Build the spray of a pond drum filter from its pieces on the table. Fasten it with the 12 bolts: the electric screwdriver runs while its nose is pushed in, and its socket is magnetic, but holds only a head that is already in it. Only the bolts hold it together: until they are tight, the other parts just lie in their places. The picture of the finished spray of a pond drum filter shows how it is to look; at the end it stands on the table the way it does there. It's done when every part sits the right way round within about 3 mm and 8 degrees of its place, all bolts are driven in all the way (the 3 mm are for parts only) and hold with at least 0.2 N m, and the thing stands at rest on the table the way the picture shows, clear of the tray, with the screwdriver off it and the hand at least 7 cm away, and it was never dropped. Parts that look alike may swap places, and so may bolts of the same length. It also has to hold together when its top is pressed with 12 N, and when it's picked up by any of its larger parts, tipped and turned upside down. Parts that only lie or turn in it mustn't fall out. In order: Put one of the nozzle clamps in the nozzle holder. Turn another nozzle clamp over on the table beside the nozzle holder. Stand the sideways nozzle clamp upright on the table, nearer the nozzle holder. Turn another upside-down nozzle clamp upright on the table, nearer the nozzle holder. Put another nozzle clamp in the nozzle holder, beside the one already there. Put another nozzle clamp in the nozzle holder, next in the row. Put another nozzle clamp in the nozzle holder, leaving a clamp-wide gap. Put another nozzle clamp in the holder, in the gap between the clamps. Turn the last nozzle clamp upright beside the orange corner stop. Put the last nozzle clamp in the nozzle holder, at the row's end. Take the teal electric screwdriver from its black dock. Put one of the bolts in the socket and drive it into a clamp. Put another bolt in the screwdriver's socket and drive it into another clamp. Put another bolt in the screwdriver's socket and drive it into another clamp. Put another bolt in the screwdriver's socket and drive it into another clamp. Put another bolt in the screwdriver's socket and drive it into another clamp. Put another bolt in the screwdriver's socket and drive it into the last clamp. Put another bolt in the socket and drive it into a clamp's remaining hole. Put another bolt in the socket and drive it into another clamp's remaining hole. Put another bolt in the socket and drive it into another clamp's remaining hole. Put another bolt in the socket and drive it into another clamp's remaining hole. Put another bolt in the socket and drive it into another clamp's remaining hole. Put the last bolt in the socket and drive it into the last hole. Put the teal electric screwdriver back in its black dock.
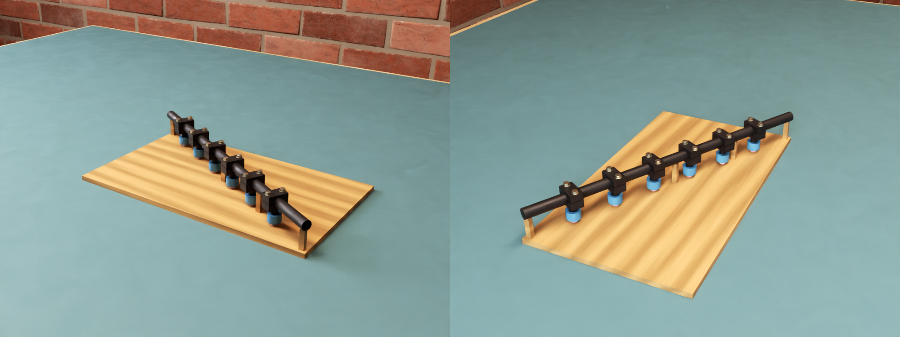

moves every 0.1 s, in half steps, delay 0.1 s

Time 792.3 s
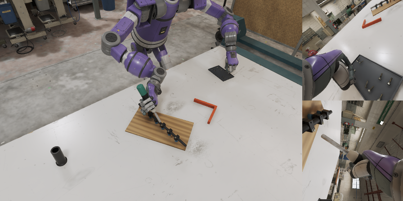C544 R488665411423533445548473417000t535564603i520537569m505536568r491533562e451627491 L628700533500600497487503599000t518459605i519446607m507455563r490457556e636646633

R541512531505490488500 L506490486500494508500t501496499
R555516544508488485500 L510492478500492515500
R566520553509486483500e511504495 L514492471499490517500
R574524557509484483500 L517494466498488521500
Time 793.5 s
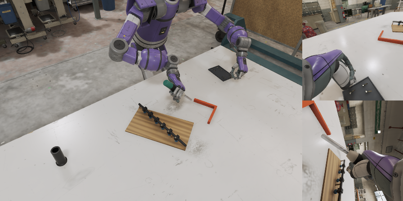C544 R530680442461565435562466429000t535564603i520537569m506536568r490533562e460634489 L630698514459591491463492592000t518459606i519446607m507455563r490457556e634655616

R574524559511482480500 L441502478499486523500
R574526559511482480500i502508487 L435502478499486523500
R574524557511482480500r500510492e535524500 L435502478499486523500
R574524559511482480500 L435502478499486523500
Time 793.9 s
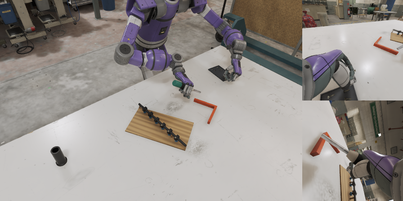C544 R547686454479574436566462435000t535564603i520537568m506536568r490533562e467640489 L617698508445582486455485588000t518459606i519446607m507455563r490457556e631660613

R571524556511482482500 L438504481500488521500
R569528554511484482500e537526505 L445508483500490519500
R563526550507486483500i501509488 L457512488500492515500
R558526547506488486500 L468514491499494511500
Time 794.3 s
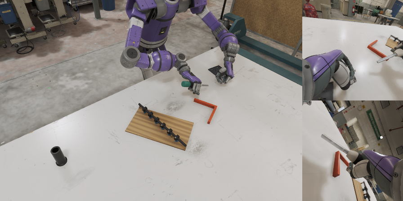C544 R563692466497580440568457440000t535563603i520537568m506536568r491533562e475645490 L604699505435573481450478584000t518459606i519446607m507455563r490457556e626665610

R550524539505490490500m499507491r499510492 L481514493498496507500
R538520528505492494500 L491512497499498504500
R525518520503496497500e522508504 L496510501
R514512510
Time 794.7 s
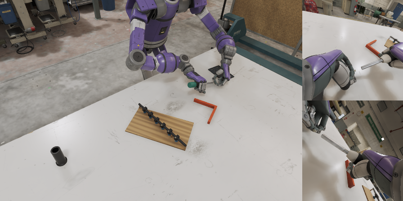C544 R573697473506581442569455443000t535563603i520537568m505536568r491533562e482651492 L600701503432570479449476583000t518459606i519446607m507455563r490457556e623668609

R508506506
R501504504
L502498499
Rm500507490
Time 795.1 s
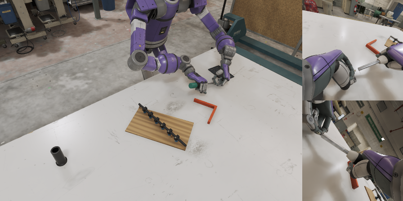C544 R574699474506581442569455443000t535563603i520537568m505536568r491533562e484652492 L600702503432570479449476583000t518459606i519446607m507455563r490457556e623668610

hold
L500502500
hold
Rm501507491 L498500501
L500498500t500497499
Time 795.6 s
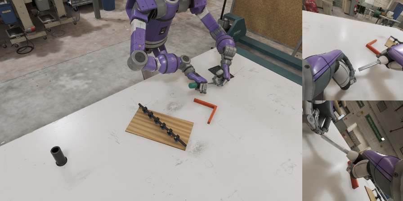C544 R574699474506581442569455443000t535563603i520537568m505536568r491533562e484652492 L600702503432570479449476583000t518459606i519446607m507455563r490457556e623668610

hold
hold
Ri501509489
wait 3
Rm500507490r498510493
hold
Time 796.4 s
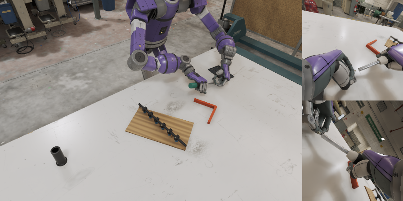C544 R574699474506581442569455443000t535563603i520537569m506536568r491533562e484652492 L600702503432570479449476583000t518459606i519446607m507455563r490457556e623668610

L498500501
Rr499510492
hold
Rm500507490
hold
Li501506496
Rr500510492
Ri501509488
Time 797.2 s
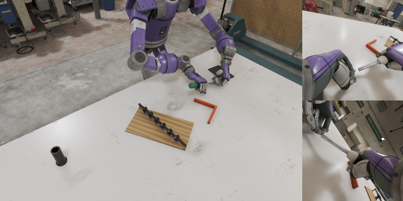C544 R574699474506581442569455443000t535564603i520537569m506536568r490534562e484652492 L600702503432570479449476583000t518459606i519446607m507455563r490457556e623668610

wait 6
Rm499507490
hold
hold
hold
Rm500507490
hold
Rr499510491
hold
hold
Rm501507490
Ri502509488
hold
hold
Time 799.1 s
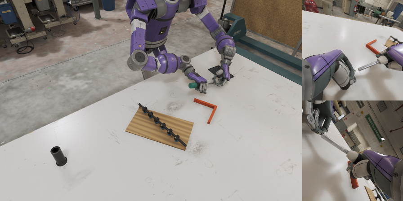C544 R574699474506581442569455443000t535564603i520537569m506536568r491533562e484652492 L600702503432570479449476583000t518459606i519446607m507455562r490457556e623668610

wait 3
Ri501509488
Rr498510492 L500498500t500498499i501505496
Rm500507490 L496496499i501504497
L493494496t500499500
Rr499510492 L490494495m500500501r500500501
L492496494
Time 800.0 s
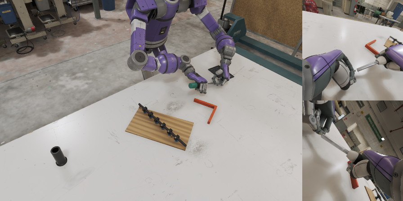C544 R574699474506581442569455443000t535564603i520537569m506536568r490533562e484652492 L599701503432570479449476583000t518459606i519446607m507455563r490457556e623669609

L495498497i500503498m500500502
Rm499507491 L495498497r500501501
Lm500501502
Li501503498r500500501
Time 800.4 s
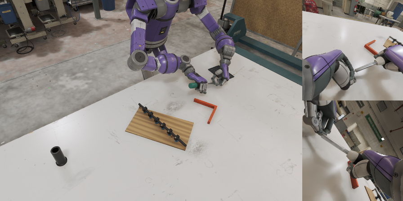C544 R574699474506581442569455443000t535564603i520537569m505536568r490533562e484652492 L598700502432570479449476583000t518459606i519446607m507455564r490458557e623669608

Rr500510492 L498500499502500499500r500500501
hold
Rm500507490 L498500501501500498500
L500500500503500495500
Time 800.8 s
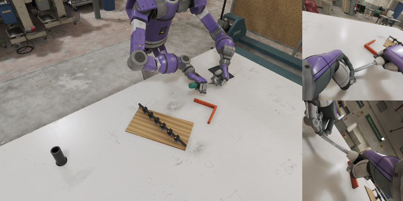C544 R574699474507582442569455443000t535564603i520537569m505536568r491533562e484652492 L598700502432571479449476583000t517459606i519446607m507456565r490458558e623669608

L500498500505502490500
Rm501507490 L500496500510504484500
L500496500511504482500
L499496498510504484500
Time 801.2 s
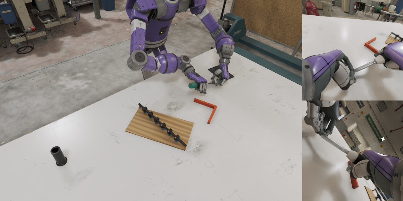C544 R574699474507581442569455443000t535564603i520537569m506536568r491533562e484652492 L598700502438577484449476582000t517459606i519446607m507456565r490458558e623668606

hold
L500498500503502497500m500500501
hold
L500500500500500500500
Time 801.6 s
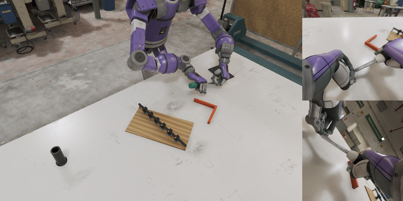C544 R574699474507582442569455443000t535564603i520537569m506536568r491533562e484652492 L598700502443581488449476582000t517459606i519446607m507456566r490458558e624667603

hold
L498498499501500498500t501496498i501505496
Rm500507490 L495496497506500492500t501495497i501506495m500499498r500500499
L493494496506500492500r500499499
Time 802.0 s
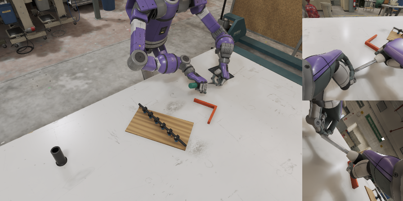C544 R574699474506581442569455443000t535564603i520537569m506536568r491533562e484652492 L598700502444582489448476582000t518459606i520446607m507456566r490458558e624667602

Rr499510493 L492492494t501494497i501507495m500499497r500499498
L490492495i501507496
L490492495
R504500505499500502500 L489494493500500500500
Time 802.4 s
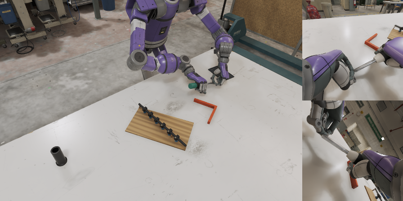C544 R574698474507582443568454443000t535564603i520537569m506536568r491534562e483652492 L597699502446584490447475581000t517459606i519446607m507455563r490457556e624667600

L489494493
Rm499507490r499510492 Lt502495498
hold
hold
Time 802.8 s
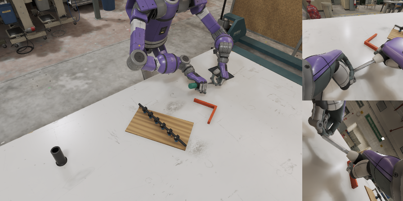C544 R574698474507582443568454443000t535564603i520537569m505536568r491534562e483652492 L597699501446584491447475581000t517459606i519446608m507455563r490457556e624667599

hold
Rm500507490
Lt502496498
L498498499t502497499i502506496
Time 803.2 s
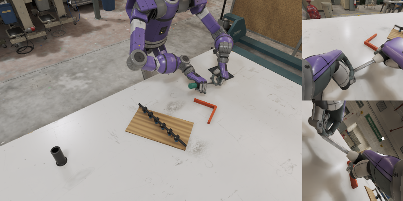C544 R574698474507582443568454443000t535564603i520537569m505536568r491534562e483652492 L597699501446584491447475581000t517459606i519446608m507455563r490457556e624667599

Rm501507490 L501502502t501498499i501505496
L504504505t501499500i501504497
Rr499510491 L506504505m500500501r500500501
L507504504m500501502
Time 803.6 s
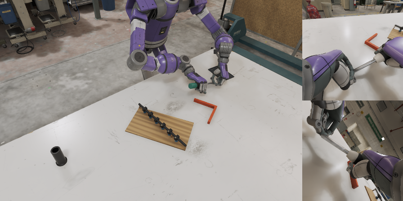C544 R574699474507582443569455443000t535564603i520537569m506536568r491534562e483652492 L598700502446584490447475581000t517459606i519446608m507455563r490457556e624667600

L508506506i500503498r500501502
L511506507m500501502
L511506509r500501502
L511506509m500500502
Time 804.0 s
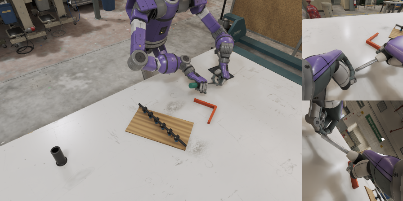C544 R574699474506581442569455444000t535564603i520537569m506536568r491533562e484652492 L599701503446584490447475581000t518460607i519446607m507456565r490458558e624667602

L511506509
Rr499510492 L509506508t500498498i500501500r500500501
hold
L497498497m500500501
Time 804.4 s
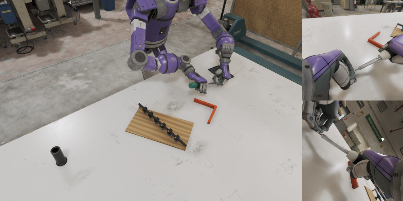C544 R574699474506581442569455444000t535564603i520537569m506536568r491533562e484652492 L601702505446584491447475581000t518459606i519447607m507456567r490458560e625666604

Rm500507490 L497496497t500499499
hold
hold
hold
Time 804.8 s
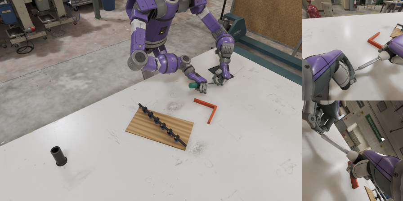C544 R574699474506581442569455444000t535564603i520537569m506536568r491533562e484652492 L601701504446584490447475581000t518459606i519448607m507456568r490458560e625666603

hold
hold
hold
hold
hold
Rm499507490
hold
hold
hold
hold
hold
Rm500507490
hold
hold
Rm501507490
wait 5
Ri501509488
hold
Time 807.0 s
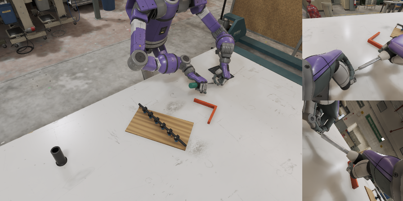C544 R574699474506581442569455444000t535564603i520537569m506536568r491533562e484652492 L601701504446584490447475581000t518459606i519448607m507456568r490458560e625666603

hold
hold
Rm500507491
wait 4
Rr499510493
R495496497 L502496501t499500500i500499500m500500502r500501502
R490492495 L507490502t499503501i499496501r500501504
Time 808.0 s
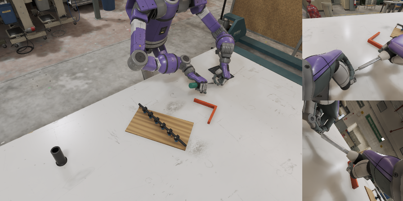C544 R574699474506581442569455444000t535564603i520537569m506536568r491534562e484652492 L601701504446584490447475581000t518459606i519448607m507456568r490458560e625666603

R479484486499502504500m499507490 L513480502498506499500t500506501i499494501m499499504r500501505
R467474475497504509500 L518472503496512499500i499495501r500501504
R456462465494506514500 L520464504496520499500m500500502
R448454460492508521500m500507490e472460484 L523460506493526498500m500500502r500500501
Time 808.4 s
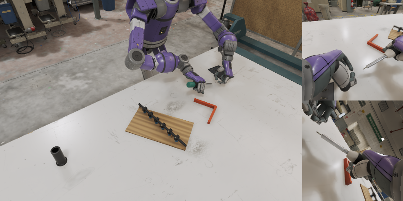C544 R568695470501580440570457443000t535564603i520537569m505536568r490534562e480650491 L604697505446584492452477585001t518464607i518442608m506455572r490460565e627664604

R442448455491510524500r500510492 L521458506491532497500
R441444451489510526500 L522458504489534497500m500500501
R440444454490510528500e475456487 L520458502489536497500m500501501
R440442454488512529500 L520458504489536497500
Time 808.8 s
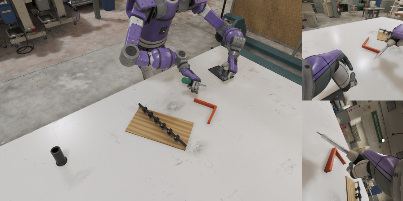C544 R555684460483574435573465441000t535564603i520537569m505536568r491534562e474642488 L609688506447585499473484595002t518465607i518441608m506456573r490460566e631659604

R440446456488512529500 L518460505491536497500
R437444452488512529500e473458494 L520458504491536497500
R437446450490510528500 L520456502489536497500
R439450450489510526500m501507490 L518458503489536497500
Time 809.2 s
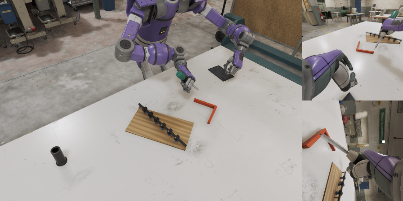C544 R541672450464563431575475438000t535564603i520537569m505536568r491534562e468633486 L613679507450586506498492600001t518465607i518441608m506456574r490460566e634654601

R436456448488512529500r499510491 L518458503489536497500
R432462448486514529500e475472501 L518458505491536497500
R429470444487512531500 L518458505491538497500
R428474443487512531500 L516458505491538497500
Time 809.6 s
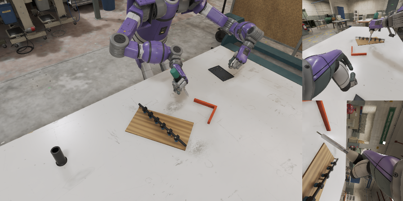C544 R527663439446546430573485434000t535564603i520537569m506536568r491533562e462627487 L617671508454588512525500597001t518465607i518441608m506456574r490460566e636650596

R429478444487512531500m500507490 L516458505491536497500
R429478444487512531500r498510492e477484507 L520460504491536497500
R429478444487512531500 L518460505489534497500
R428478443486512529500 L518460505489534497500
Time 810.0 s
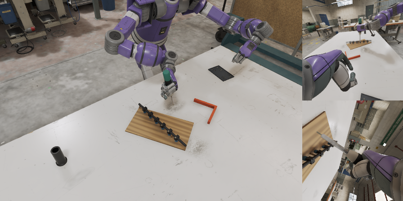C544 R511657427431525431570495429000t535564603i520537569m506536568r490533562e457623488 L621662509460590517550506587001t518465607i518441608m506456574r490460566e636645589

R432486448487512527500 L515466508491536497500
R445492458490508522500 L511478509491536497500
R462504472495506516500r499510492 L507498515490536495500
R481510485497502509500e502500499 L502516520490536495500
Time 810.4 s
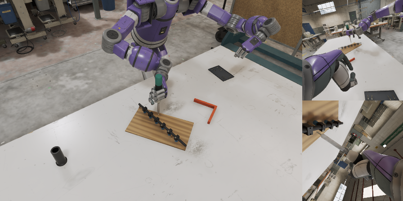C544 R497654417423505436564502423000t535564603i520537569m506536568r490533562e453622490 L624656511467592519570511570001t518465607i518441608m506456574r490460566e636639582

R494512494 L497530524491536497500e501500502
R499508498 L494540527491536497500e505500511
L494544529489536497500e506498513
R501502502 L494542527489536497500e505498511
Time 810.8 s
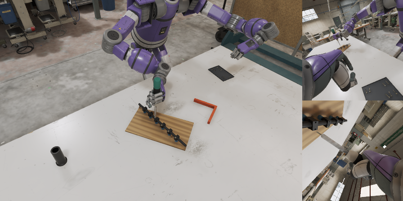C544 R496656416423502436564503423000t535564603i520537569m506536568r490533562e453623490 L624663517475595519587513548001t518465607i518441608m506456574r490460566e636639582

L494542527491536497500
R500500500501502498500 L494542527491536497500e502506506
Rm499507490 L493540525491536497500e503500510
Rr500510492 L493538525491534497500e505496511
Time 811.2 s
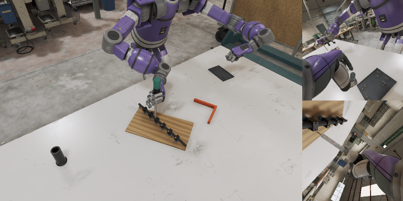C544 R496656416423502437563503423000t535564603i520537569m506536568r490533562e454623489 L623672522482597518597514522001t518465607i518441608m506456574r490460566e637640584

L494538527489534497500e505496511
L494542529489536497500
R501500502m500507490 L492542530491538497500e503502510
L492542528491536497500e505498511
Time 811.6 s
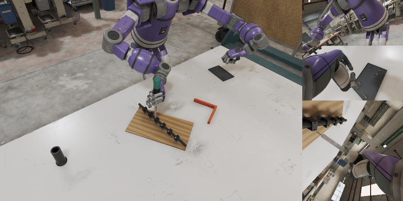C544 R496656416423502437563503423000t535564603i520537569m505536568r491534562e454623489 L621681528488598514599512495001t518465607i518441608m506456574r490460566e638640587

L494540527489534497500
Rr499510492 L494542529489536497500
L494544529491536497500
L494542527491536497500
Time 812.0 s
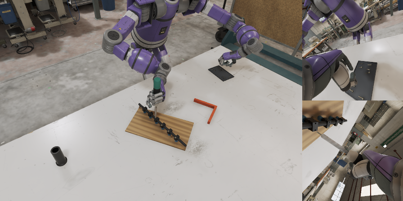C544 R496656416423502437563503423000t535564603i520537569m505536568r491534562e454623489 L620690534494599508595509469001t518465607i518441608m506456574r490460566e638641589

L493538525491534497500
Rm501507490 L494534523491530497500
Ri502508488 L497524518493520498500
L497516511496514499500
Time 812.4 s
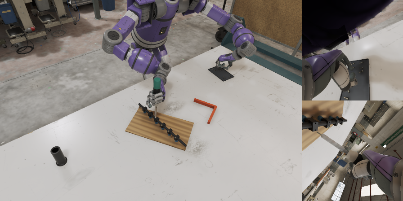C544 R496656416423502437563503423000t535564603i520537569m506536568r491533562e454623489 L619697538497600503585504447001t518465607i518441608m506456574r490460566e638644592

L497508505
hold
Rm500507491
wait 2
Ri501509488r498510493
hold
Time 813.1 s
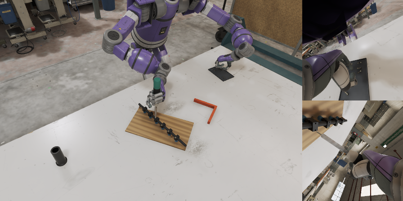C544 R496656416423502437563503423000t535564603i520537568m506536568r491533562e454623489 L619699539498600502583503444001t518465607i518441608m506456574r490460566e638644593

hold
Rr499510492
Rm499507491
L501500502
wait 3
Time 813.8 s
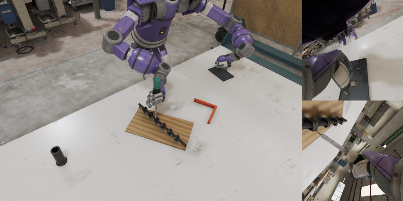C544 R496656416423502437563503423000t535564603i520537569m505536568r490534562e454623489 L619699539498600502583503444001t518465607i518441608m506456574r490460566e638644593

hold
Rm500507490
hold
Rm501507490
Rr500510492
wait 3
R499498498r499510492
R500498492i501509488
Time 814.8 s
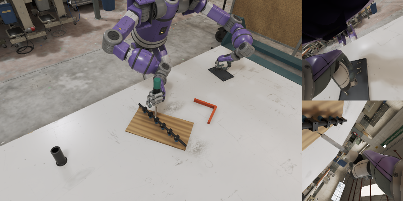C544 R496656416423502437563503423000t535564603i520537568m506536568r491534562e454623489 L619699539498600502583503444001t518465607i518441608m506456574r490460566e638644593

R501502491
R503506495
R502508499
R500508500m500507491 L500500500
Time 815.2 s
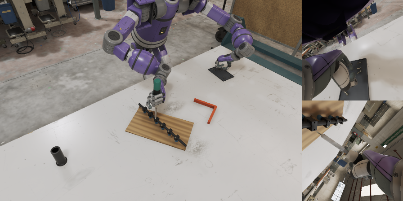C544 R496657415422502437563503423000t535564603i520537568m506536568r491534562e455624489 L619699539498600502583503444001t518465607i518441608m506456574r490460566e638644593

R500506500
R500506500
R501504502
Rm499507490
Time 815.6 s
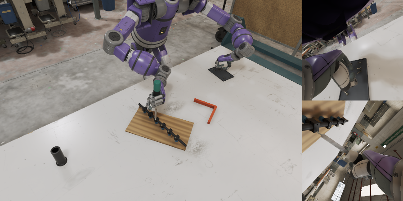C544 R496658415423502437563502423000t535564603i520537568m506536568r491534562e455624489 L619699539498600502583503444001t518465607i518441608m506456574r490460566e638644593

Rr498510492
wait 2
R500502500r499510492
R499500498
R497500497m501507491
hold
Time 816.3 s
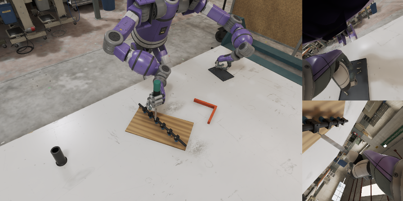C544 R496659415423503437563502423000t535564603i520537569m505536568r490534562e455624489 L619699539498600502583503444001t518465607i518441608m506456574r490460566e638644593

hold
Rr500510492
R498500501
R499500502
R499500504
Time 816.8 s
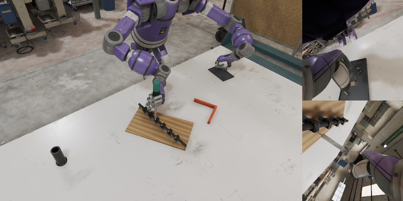C544 R495659414423503437563502423000t535564603i520537568m506536568r491534562e454624489 L619699539498600502583503444001t518465607i518441608m506456574r490460566e638644593

R501500504
R505500503
Rr499510492
R504500499
